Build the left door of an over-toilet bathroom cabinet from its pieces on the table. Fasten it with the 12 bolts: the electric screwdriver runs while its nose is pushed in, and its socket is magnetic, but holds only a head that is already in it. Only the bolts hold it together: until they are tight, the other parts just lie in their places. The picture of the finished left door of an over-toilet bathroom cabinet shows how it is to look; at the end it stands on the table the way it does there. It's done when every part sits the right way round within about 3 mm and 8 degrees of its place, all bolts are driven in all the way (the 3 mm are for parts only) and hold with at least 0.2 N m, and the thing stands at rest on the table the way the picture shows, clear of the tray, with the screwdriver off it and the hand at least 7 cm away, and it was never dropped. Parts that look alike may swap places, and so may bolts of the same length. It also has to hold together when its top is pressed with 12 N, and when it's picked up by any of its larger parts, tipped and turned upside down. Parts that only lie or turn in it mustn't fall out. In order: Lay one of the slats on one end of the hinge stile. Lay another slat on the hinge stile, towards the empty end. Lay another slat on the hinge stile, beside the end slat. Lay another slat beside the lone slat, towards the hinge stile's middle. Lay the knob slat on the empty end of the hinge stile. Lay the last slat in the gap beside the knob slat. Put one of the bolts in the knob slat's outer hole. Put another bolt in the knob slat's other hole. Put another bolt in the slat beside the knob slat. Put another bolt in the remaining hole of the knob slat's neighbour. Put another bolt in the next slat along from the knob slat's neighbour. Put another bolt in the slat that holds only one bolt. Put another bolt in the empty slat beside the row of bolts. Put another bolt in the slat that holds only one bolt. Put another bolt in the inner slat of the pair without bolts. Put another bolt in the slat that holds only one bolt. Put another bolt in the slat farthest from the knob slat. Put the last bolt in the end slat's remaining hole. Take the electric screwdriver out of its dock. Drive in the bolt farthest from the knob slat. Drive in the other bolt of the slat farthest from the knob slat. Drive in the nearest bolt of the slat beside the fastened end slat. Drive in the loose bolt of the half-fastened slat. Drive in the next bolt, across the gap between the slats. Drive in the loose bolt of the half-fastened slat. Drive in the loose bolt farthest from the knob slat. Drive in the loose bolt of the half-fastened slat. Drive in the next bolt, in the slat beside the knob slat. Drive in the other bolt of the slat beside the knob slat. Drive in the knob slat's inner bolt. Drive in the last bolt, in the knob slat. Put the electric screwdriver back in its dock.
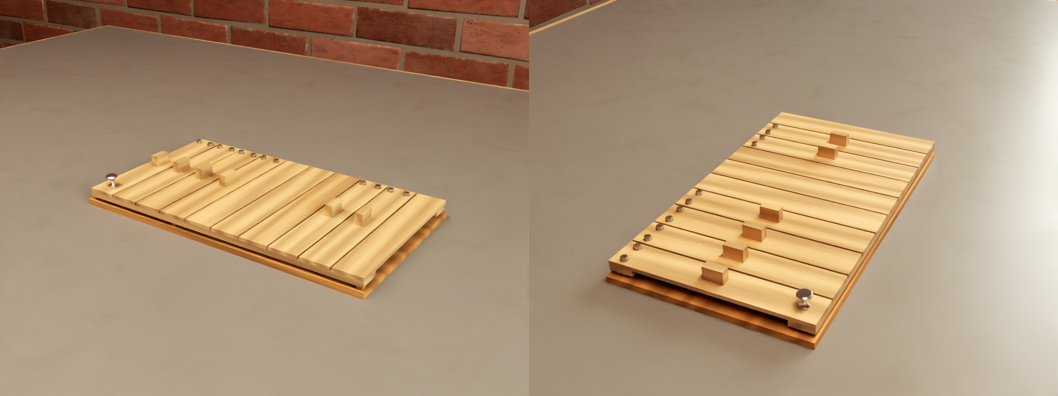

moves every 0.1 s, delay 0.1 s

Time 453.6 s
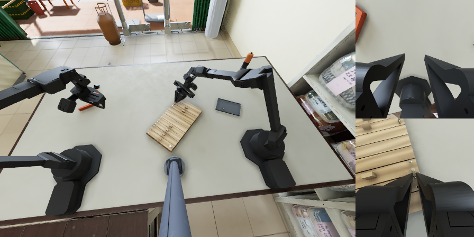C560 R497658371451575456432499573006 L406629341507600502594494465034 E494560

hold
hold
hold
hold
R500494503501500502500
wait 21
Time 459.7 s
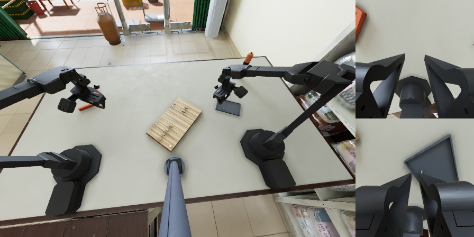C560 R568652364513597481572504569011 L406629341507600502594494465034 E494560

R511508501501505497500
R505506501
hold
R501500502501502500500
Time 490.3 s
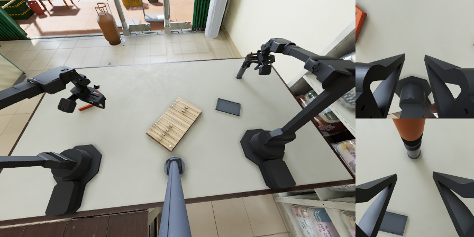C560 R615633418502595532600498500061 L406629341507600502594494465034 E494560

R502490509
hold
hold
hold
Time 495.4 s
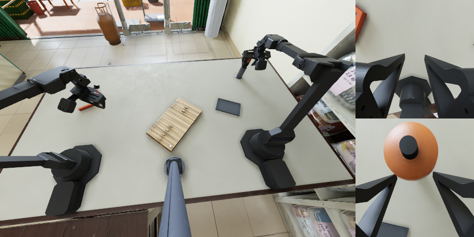C560 R615634431502595532600498499061 L406629341507600502594494465034 E494560

R499489521
R499489516
R499489512
hold
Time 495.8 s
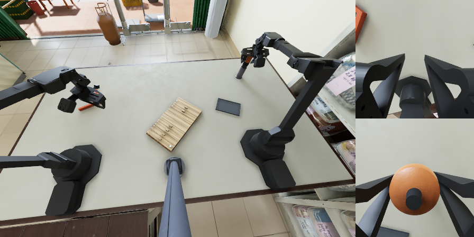C560 R615635436502595532600498500061 L406629341507600502594494465034 E494560

hold
hold
R499489505503499500460
R499489505503499500460
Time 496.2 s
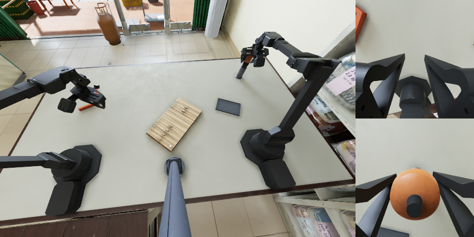C560 R615635436502595532600498500061 L406629341507600502594494465034 E494560

R499489505503499500460
R499489505503499500460
R499489505503499500460
R498489505503499500490
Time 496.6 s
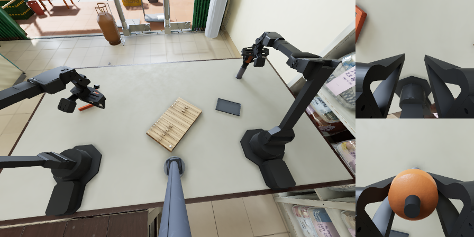C560 R615635436502595532600498500037 L406629341507600502594494465034 E494560

R498489505503499500490
R498489505503499500490
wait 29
R498485505504499500500
R498474506506499500500
R498465506508499500500
R498459506
R498453506
R498445506
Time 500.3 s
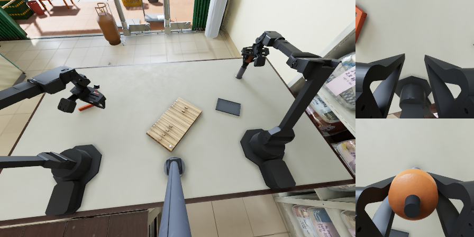C560 R615634436502595532600498500037 L406629341507600502594494465034 E494560

R498438504
R498430503
R498427502
R498431503506499500500
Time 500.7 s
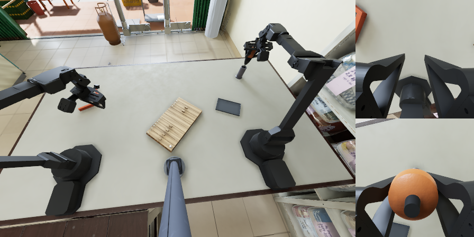C560 R615624437502595532600498500037 L406629341507600502594494465034 E494560

R493439499505498500500
R483450490506497500500
R468463481507494500500
R452470472510490500500
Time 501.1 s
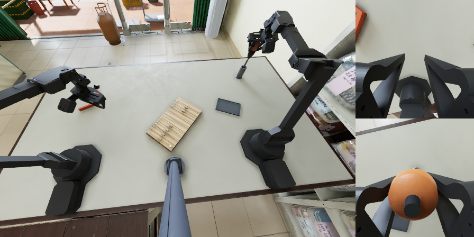C560 R614614436501595531600498501037 L406629341507600502594494465034 E494560

R441475467510487501500
R436481464510486501500
R436485464509485502500
R437486464510485502500
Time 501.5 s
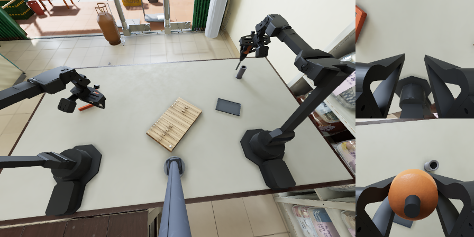C560 R597613426497594535599498514037 L406629341507600502594494465034 E494560

R437487464510484502500
R437487464509484503500
R436487464509483503500
R436488464509483503500
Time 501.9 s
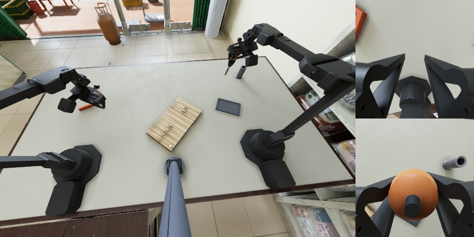C560 R577615415490592538595498531037 L406629341507600502594494465034 E494560

R436488464509483504500
R436488464509483504500
R436487464508483505500
R436487463508483505500
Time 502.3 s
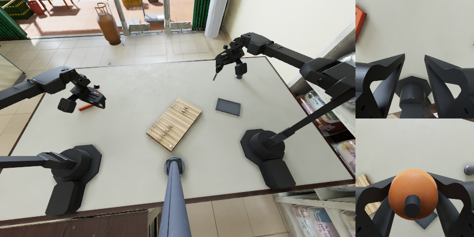C560 R558618403481590539588498548037 L406629341507600502594494465034 E494560

R436489463507482505500
R436494464506482505500
R435495465506482505500
R433492467506483506500
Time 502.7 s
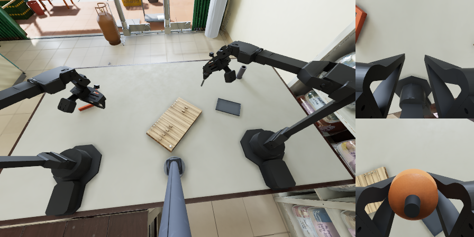C560 R538619392471588538577498564037 L406629341507600502594494465034 E494560

R432492467506483506500
R432489467507483506500
R434487468507483507500
R441489471506485507500
